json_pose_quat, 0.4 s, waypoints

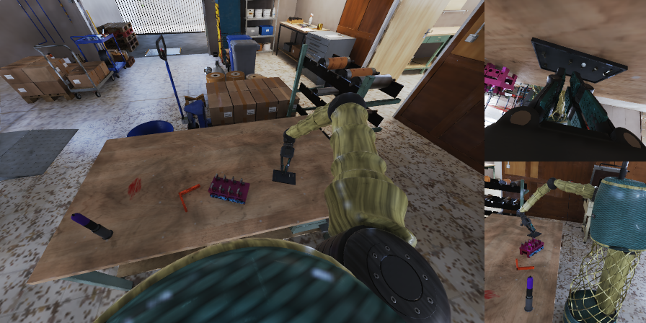R 600 -583 812, -58 50 -64, -66 -75 0, 12. Base. Head -27 47. Camera 122 -37 1612, 61 -31 -73, -45 -89 0
{"arm": {"position": [0.600, -0.583, 0.812], "rotation": [0.149, -0.849, 0.317, 0.397], "gripper": 0.012}, "base": [0.000, 0.000, 0.000], "head": [-0.471, 0.819]}

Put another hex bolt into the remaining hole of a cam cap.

{"arm": {"position": [0.601, -0.583, 0.793], "rotation": [0.147, -0.851, 0.314, 0.396]}, "base": [0.000, 0.000, 0.001]}
